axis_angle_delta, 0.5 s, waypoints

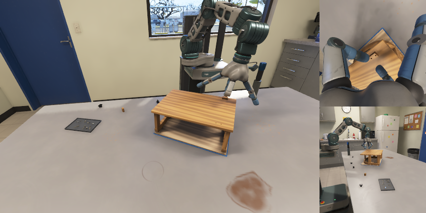R 581 -91 145, -9 -15 -98, 85 -53 0, 29, tips 0 -24 127, 124 0 138, 0 24 127, -124 0 138. Base. Camera 1139 -432 448, -86 7 -51, 10 99 -4

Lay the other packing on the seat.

position: 0.0 0.0 0.3; rotation: -0.69 0.67 -0.29 0.1; gripper: 2.9; thumb: 0.0 0.0 0.0; index: 0.0 0.0 0.0; middle: 0.0 0.0 0.0; ring: 0.0 0.0 0.0
